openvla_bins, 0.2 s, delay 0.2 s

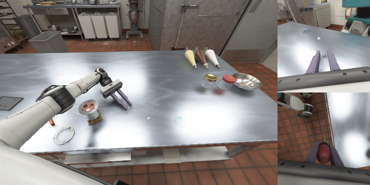R 447 93 238, -1 71 71, 29 -68 68, 36. L -63 77 604, 68 72 -14, -67 53 -52, 27. Base. Head 18 45. Camera 498, 0 -71 -71

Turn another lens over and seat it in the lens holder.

128 128 128 128 128 128 51 128 128 128 128 128 128 50 128 128 128 128 128
